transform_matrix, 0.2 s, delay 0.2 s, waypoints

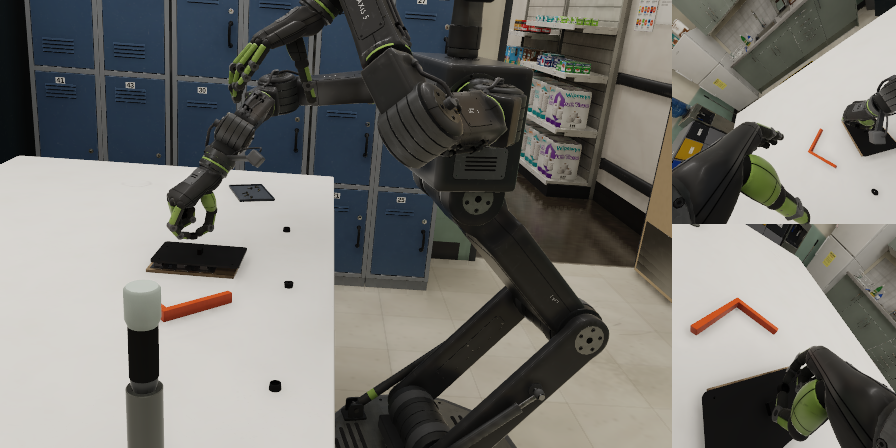R 548 41 59, -1 0 -100, 87 50 -1, 5, tips 18 33 106, 18 61 107, 7 45 63, -11 43 56, -22 42 51. L 423 231 368, 0 0 -100, -100 0 0, 96, tips 15 12 123, 21 -106 124, 4 -106 125, -13 -107 122, -28 -104 102. Base. Camera 553 1269 507, -22 -92 -31, -98 21 7
right matrix: -0.497 0.868 -0.012 0.548 0.868 0.497 0.000 0.041 0.006 -0.011 -1.000 0.059; gripper: 0.005; thumb: 0.018 0.033 0.106; index: 0.018 0.061 0.107; middle: 0.007 0.045 0.063; ring: -0.011 0.043 0.056; little: -0.022 0.042 0.051
left matrix: 0.002 -1.000 -0.004 0.423 -1.000 -0.002 0.005 0.231 -0.005 0.004 -1.000 0.368; gripper: 0.096; thumb: 0.015 0.012 0.123; index: 0.021 -0.106 0.124; middle: 0.004 -0.106 0.125; ring: -0.013 -0.107 0.122; little: -0.028 -0.104 0.102
base: 0.000 0.000 0.000

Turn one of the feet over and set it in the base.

right matrix: -0.495 0.869 -0.004 0.604 0.869 0.495 -0.005 0.050 -0.002 -0.006 -1.000 0.050; gripper: 0.000; thumb: 0.018 0.037 0.104; index: 0.019 0.056 0.105; middle: 0.007 0.044 0.064; ring: -0.010 0.043 0.056; little: -0.021 0.041 0.051
base: 0.000 -0.001 0.001
